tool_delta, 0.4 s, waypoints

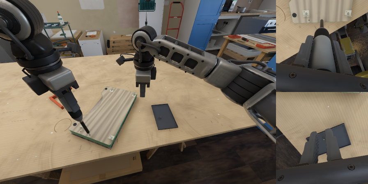R 20 301 332, 0 100 0, 6 0 100, 14. L -196 234 207, 1 100 0, 83 -1 -56, 32. Base. Head 4 42. Camera 460, 0 67 74, 100 0 0

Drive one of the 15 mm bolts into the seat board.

R500500500 L499501505500500500468 B500500500 E499500
